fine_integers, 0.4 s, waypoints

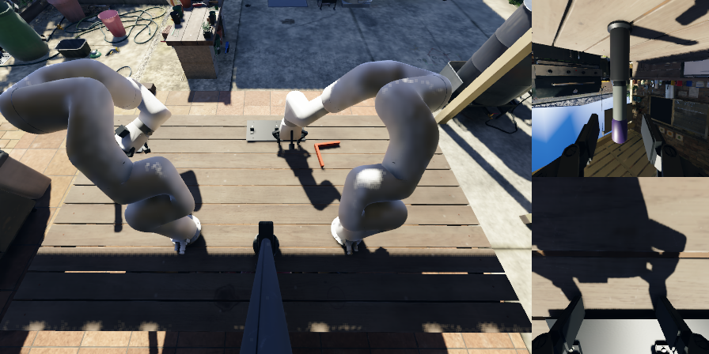R 507 -114 13, -1 0 -100, -1 100 0, 89. L 332 618 158, -65 72 -26, -74 -67 0, 56. Camera -97 0 788, 46 0 -89, 0 -100 0
50676,-11418,1286,175,-31314,12,8895,33193,61829,15841,-19764,8755,15195,5616

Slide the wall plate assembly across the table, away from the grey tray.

51761,-11753,1482,-31,-31388,6,8854,33205,61820,15846,-19762,8752,15197,5618
